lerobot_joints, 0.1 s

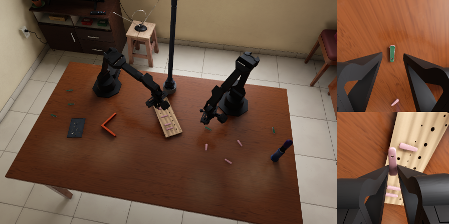R joints 66 24 81 2 74 18, 244 -37 98, -2 3 -100, -74 67 3, 12. L joints 38 -6 127 0 59 -77, 286 294 75, 0 -1 -100, -91 42 -1, 34. Camera 1114 200 1395, -54 -10 -83, -18 98 -1
{"right_j1.pos": 66.2, "right_j2.pos": 24.0, "right_j3.pos": 80.7, "right_j4.pos": 1.8, "right_j5.pos": 74.3, "right_j6.pos": 17.6, "right_grip.pos": 18, "left_j1.pos": 37.8, "left_j2.pos": -6.0, "left_j3.pos": 127.0, "left_j4.pos": 0.1, "left_j5.pos": 58.7, "left_j6.pos": -77.4, "left_grip.pos": 52}

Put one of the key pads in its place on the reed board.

{"right_j1.pos": 65.7, "right_j2.pos": 28.1, "right_j3.pos": 74.2, "right_j4.pos": 3.8, "right_j5.pos": 75.5, "right_j6.pos": 2.4, "right_grip.pos": 3, "left_j1.pos": 37.8, "left_j2.pos": -6.0, "left_j3.pos": 127.0, "left_j4.pos": 0.1, "left_j5.pos": 58.7, "left_j6.pos": -77.4, "left_grip.pos": 52}
